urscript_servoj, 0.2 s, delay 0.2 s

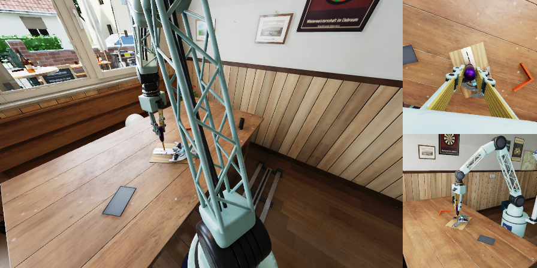R joints 26 25 111 0 43 -32, 639 -299 960, 1 -1 -100, 11 -99 1, 34. Torso joints 12. Base. Head -56 37. Camera 28 138 1456, 45 -67 -60, -83 -56 0
servoj([0.4559, 0.4416, 1.9382, -0.0024, 0.7515, -0.5671])
rq_move(206)
set_torso([0.012])
set_base([0.000, 0.000, 0.0000])
set_head([-0.9806, 0.6412])

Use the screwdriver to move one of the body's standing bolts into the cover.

servoj([0.4496, 0.4399, 1.9144, -0.0045, 0.7785, -0.5590])
rq_move(255)
